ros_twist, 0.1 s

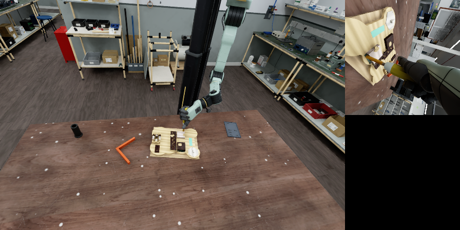R 62 -562 919, -89 -23 -40, 28 -96 -7, 0, tips 80 114 95, 28 40 85, 6 38 69, -16 37 60. Base. Camera 408 -1215 1592, -37 64 -68, 82 57 9

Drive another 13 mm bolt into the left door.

twist: {linear: {x: 0.001, y: 0.005, z: -0.007}, angular: {x: 0.00, y: 0.00, z: 0.00}}
gripper: {position: 0.000}
thumb: {thumb_x: 0.000, thumb_y: 0.000, thumb_z: 0.000}
index: {index_x: 0.000, index_y: 0.000, index_z: 0.000}
middle: {middle_x: 0.000, middle_y: 0.000, middle_z: 0.000}
ring: {ring_x: 0.000, ring_y: 0.000, ring_z: 0.000}
cmd_vel: {linear: {x: 0.000, y: 0.000}, angular: {z: 0.00}}
